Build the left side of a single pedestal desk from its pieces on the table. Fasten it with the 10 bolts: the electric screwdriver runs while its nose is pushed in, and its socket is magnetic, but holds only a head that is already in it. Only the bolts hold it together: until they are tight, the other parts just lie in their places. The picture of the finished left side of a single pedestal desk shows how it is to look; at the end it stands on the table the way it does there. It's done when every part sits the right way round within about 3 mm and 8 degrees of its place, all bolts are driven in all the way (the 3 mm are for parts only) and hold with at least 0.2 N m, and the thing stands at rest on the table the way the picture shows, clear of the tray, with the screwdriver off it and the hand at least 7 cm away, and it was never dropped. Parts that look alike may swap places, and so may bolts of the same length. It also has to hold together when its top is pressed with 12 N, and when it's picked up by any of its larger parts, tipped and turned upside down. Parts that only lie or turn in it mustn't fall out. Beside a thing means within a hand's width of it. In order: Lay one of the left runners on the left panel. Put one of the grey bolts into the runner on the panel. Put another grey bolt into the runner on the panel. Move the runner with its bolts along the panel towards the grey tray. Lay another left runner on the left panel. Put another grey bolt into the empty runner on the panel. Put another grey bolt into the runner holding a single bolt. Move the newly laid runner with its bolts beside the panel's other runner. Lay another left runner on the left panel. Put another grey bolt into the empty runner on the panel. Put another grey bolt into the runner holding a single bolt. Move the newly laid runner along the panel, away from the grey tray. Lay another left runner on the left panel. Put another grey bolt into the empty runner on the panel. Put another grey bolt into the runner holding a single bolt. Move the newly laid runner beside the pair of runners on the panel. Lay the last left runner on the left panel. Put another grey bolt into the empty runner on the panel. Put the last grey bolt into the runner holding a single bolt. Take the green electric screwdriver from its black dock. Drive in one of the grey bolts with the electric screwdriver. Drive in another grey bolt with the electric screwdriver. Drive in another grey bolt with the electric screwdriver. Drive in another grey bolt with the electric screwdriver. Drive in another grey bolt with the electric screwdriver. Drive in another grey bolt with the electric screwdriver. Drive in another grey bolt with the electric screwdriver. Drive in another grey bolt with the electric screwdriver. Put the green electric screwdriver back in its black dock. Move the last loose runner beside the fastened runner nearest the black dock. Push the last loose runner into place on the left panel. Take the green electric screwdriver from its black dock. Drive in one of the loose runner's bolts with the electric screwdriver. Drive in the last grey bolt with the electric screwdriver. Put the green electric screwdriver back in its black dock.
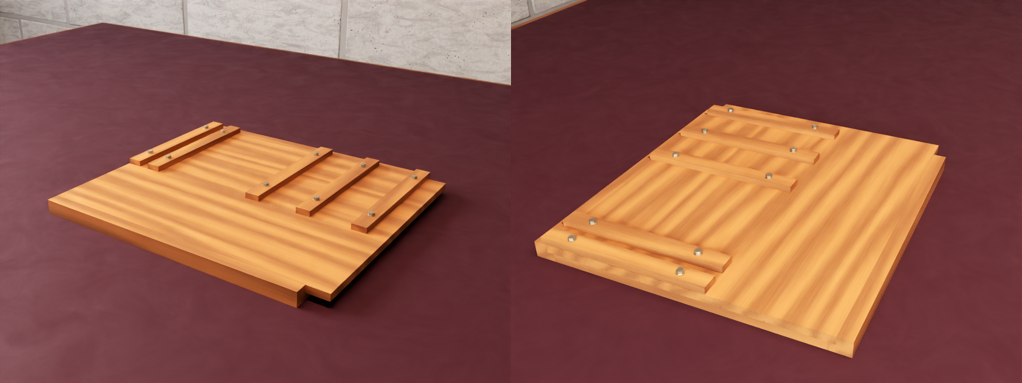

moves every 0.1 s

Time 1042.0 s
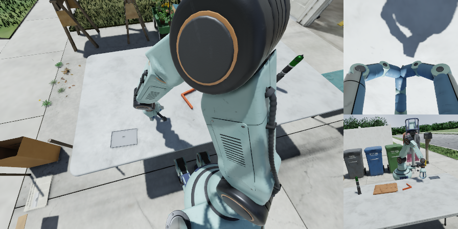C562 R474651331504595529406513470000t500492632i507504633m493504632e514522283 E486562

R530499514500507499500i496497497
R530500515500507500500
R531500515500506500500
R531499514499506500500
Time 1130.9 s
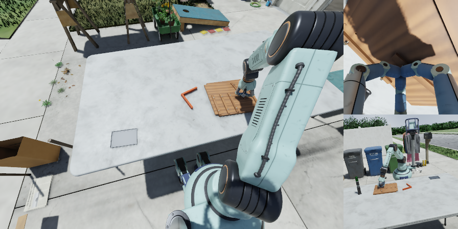C562 R619656368535594502448518584000t500492632i507503633m493504632e568538310 E486562

hold
hold
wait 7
R500500500
R500498500
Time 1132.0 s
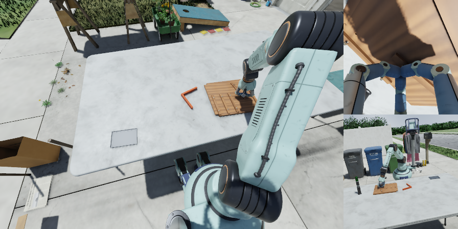C562 R619656368535594502448518584000t500492632i507503633m493504632e568538310 E486562

R500497500
R500498501
R500500501m504498497
hold
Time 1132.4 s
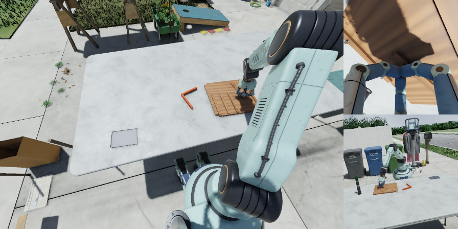C562 R619655368535594502449518584000t500492632i507503633m493504632e568538310 E486562

hold
hold
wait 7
R500501500
R500502500
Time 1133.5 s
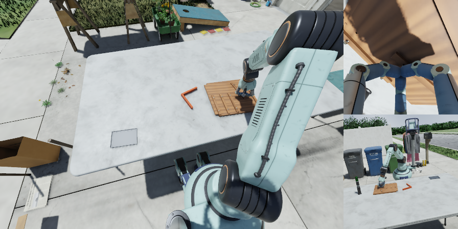C562 R619655368535594502448518584000t500492632i507503633m493504632e568538310 E486562

R500502500
R500501500
R500501500
hold
